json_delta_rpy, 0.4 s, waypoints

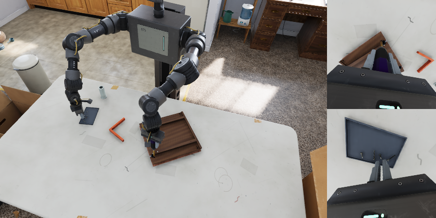R 616 -293 34, 0 0 -100, 64 77 0, 8. L 670 287 188, 0 0 -100, 0 -100 0, 33. Base. Camera 1174 589 1166, -58 -28 -76, -45 89 1

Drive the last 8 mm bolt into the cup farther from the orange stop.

{"right": {"position": {"x": -0.5, "y": -0.2, "z": 0.4}, "grip": 0.08}, "left": {"position": {"x": 0.1, "y": 0.2, "z": -7.7}, "rotation": {"roll": 0.1, "pitch": 0.1, "yaw": -0.1}, "grip": 0.00}, "base": {"forward": 0.0, "left": 0.0, "turn_left": 0.1}}
